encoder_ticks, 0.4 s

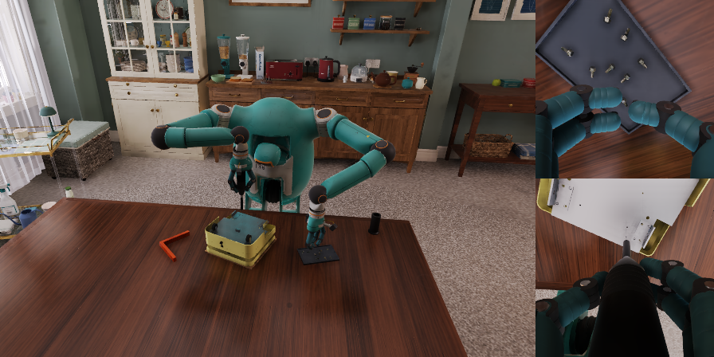R joints 86 54 -64 133 -83 93 2, 289 -105 220, -5 0 -100, 9 -100 0, 22, tips 0 -20 145, 12 21 147, -12 18 146. L joints 79 59 -89 107 -100 67 38, 418 199 46, 0 0 -100, 88 -48 0, 5, tips 0 12 130, 12 -10 131, -12 -11 130. Torso joints 481. Base. Camera 1555 115 922, -89 -8 -46, -9 100 1
3032,2664,1316,3560,1100,3103,2071,22,0,-20,145,12,21,147,-12,18,146,2947,2722,1035,3262,909,2812,2478,5,0,12,130,12,-10,131,-12,-11,130,481,0,0,2048

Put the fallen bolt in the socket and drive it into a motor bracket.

3015,2659,1303,3561,1074,3096,2069,8,0,10,130,12,-6,135,-12,-6,134,2947,2722,1035,3262,908,2812,2478,5,0,12,130,12,-11,131,-12,-10,131,481,0,0,2048
